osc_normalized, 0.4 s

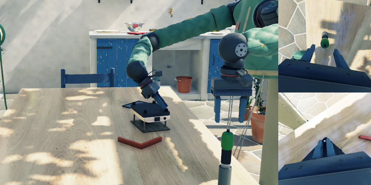R 603 277 112, -61 23 -76, 37 93 -2, 13. L 534 905 247, -1 0 -100, 99 -10 -1, 60. Camera 951 1983 593, -13 -96 -24, -99 13 2

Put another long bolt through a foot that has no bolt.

[0.019, -0.004, 0.066, 0.000, 0.000, 0.000, 0.76, 0.000, 0.000, 0.000, 0.000, 0.000, 0.000, -0.08]
